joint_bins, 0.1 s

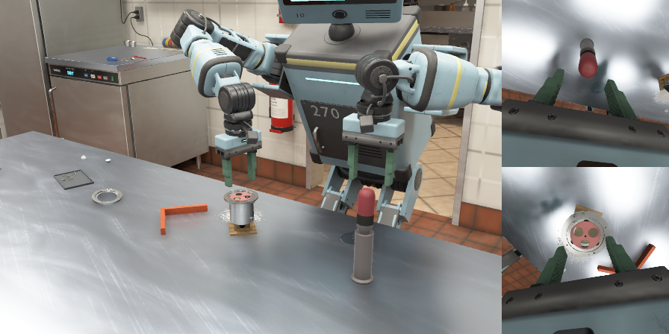R joints 146 18 -125 102 -66 62 -5, 483 -83 145, -1 -1 -100, 97 -26 -1, 62. L joints 128 52 -88 100 98 -99 52, 513 287 239, 0 0 -100, 6 -100 0, 65. Torso joints 386. Base. Camera 1447 718 630, -74 -58 -34, -61 79 -3

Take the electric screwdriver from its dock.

128 128 128 128 128 128 128 144 127 128 128 127 127 129 125 158 128 128 128 128
